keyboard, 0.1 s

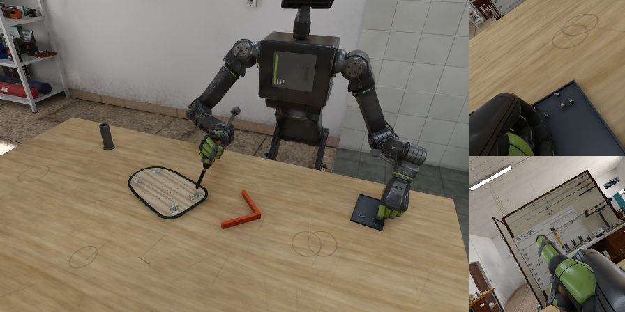R -33 513 801, 41 11 -91, -80 -43 -41, 0, tips 66 95 80, 21 32 67, 6 29 60, -11 27 59, -29 44 74. L 467 731 783, -13 99 7, 46 0 89, 0, tips 18 -40 105, 19 -54 106, 7 -45 63, -10 -42 56, -22 -42 51. Base. Camera 728, 0 54 84, 100 0 0

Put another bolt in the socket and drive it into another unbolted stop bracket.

L> r1
